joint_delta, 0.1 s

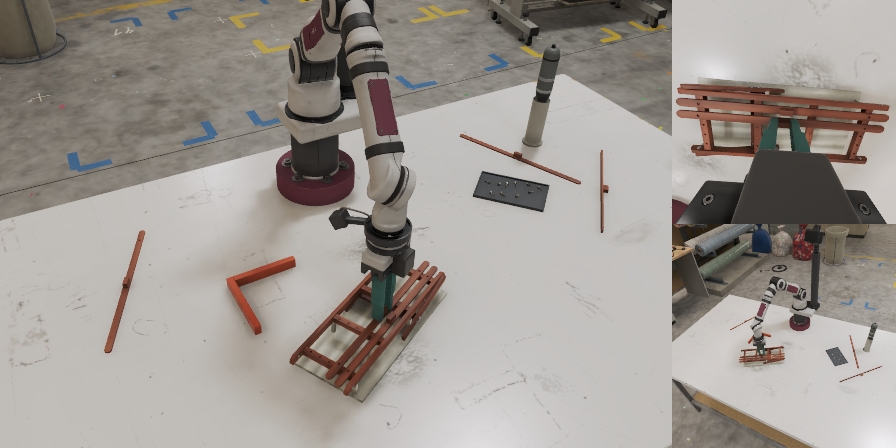R joints 11 45 90 -14 53 -53, 442 -89 64, 0 -1 -100, 48 -88 1, 17. Camera 1057 -483 827, -69 35 -63, 45 89 0

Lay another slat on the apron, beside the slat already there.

R501502501501495501494
